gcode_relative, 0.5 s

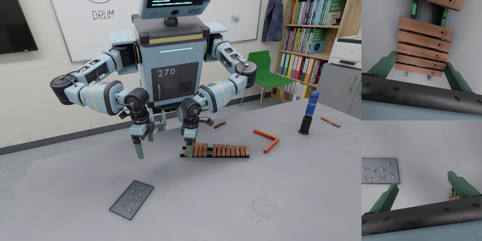R 451 -250 122, 0 -1 -100, -87 50 0, 104. L 423 -41 33, 0 -1 -100, 87 -50 1, 98. Base. Camera 1098 -285 585, -84 25 -49, 32 95 -7

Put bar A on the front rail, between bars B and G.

T2 G91 G1 X0.2 Y0.2 Z-0.6 A0.0 B0.0 C0.0 S110.0
